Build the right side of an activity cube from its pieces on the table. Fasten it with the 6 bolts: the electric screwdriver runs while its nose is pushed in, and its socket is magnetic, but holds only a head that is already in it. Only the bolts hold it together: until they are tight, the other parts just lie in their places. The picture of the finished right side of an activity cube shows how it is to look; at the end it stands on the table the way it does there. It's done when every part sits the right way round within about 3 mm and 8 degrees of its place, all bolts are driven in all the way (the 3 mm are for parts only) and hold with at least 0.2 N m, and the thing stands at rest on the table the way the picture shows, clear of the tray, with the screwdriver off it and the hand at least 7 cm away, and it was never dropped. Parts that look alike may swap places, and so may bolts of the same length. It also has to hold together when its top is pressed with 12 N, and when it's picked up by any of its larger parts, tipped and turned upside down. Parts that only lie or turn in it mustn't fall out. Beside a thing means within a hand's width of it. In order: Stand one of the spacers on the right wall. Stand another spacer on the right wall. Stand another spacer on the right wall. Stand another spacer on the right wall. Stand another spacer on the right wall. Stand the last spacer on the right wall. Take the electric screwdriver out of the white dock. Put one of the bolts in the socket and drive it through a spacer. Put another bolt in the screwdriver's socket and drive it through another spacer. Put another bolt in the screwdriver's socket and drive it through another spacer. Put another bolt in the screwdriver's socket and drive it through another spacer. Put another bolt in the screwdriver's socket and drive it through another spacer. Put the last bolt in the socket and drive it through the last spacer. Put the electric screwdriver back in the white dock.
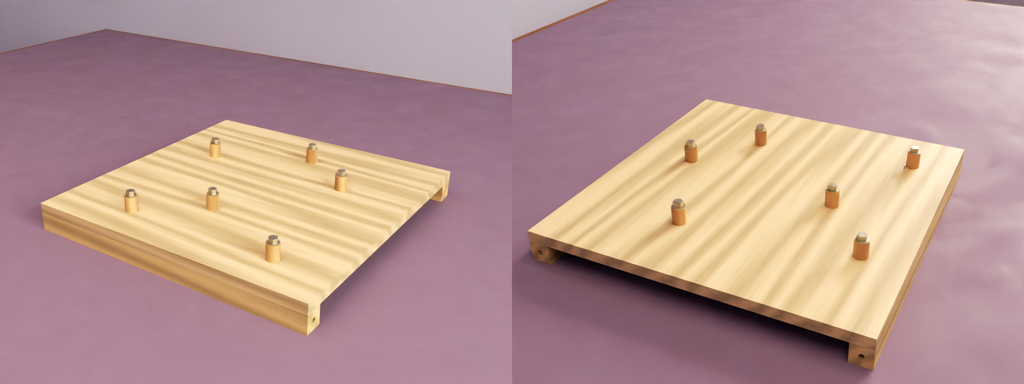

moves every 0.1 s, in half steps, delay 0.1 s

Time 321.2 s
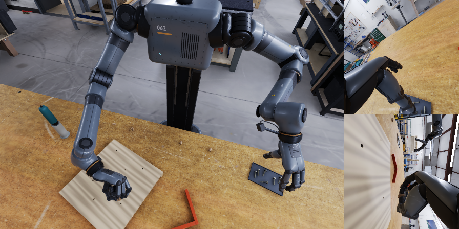C550 R449682287518561422597478505000t517535607i525557608m506545564r486543556e418631405 L592653305498600499481501598096t517513622i529394623m506393625r482393621e630605410

hold
hold
hold
hold
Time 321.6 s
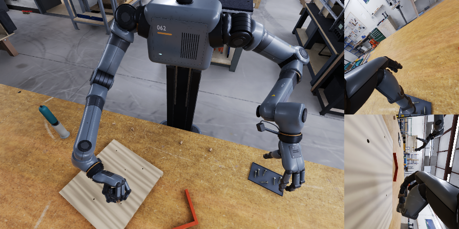C550 R449683287517560422597478505000t517535607i525557608m506545564r486543556e418631405 L592653305498600499481501598096t517513622i529394623m506393625r482393621e630605410

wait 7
Ri499494497
hold
hold
hold
hold
hold
R500504500
R500514500
